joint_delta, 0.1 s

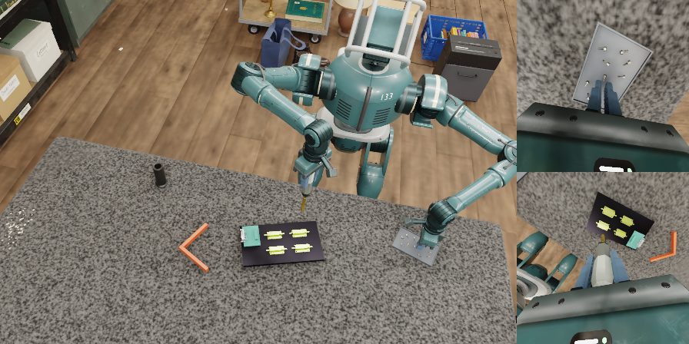R joints 125 31 -108 92 -61 90 1, 460 -135 320, 0 0 -100, 82 -57 0, 27. L joints 82 62 -104 107 -100 71 -51, 416 294 30, -1 -1 -100, -99 15 0, 7. Torso joints 348. Base. Camera 1270 -137 1359, -61 -12 -79, -23 97 3

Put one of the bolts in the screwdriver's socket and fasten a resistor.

R501500500500500501500473 L492499498497492488496502
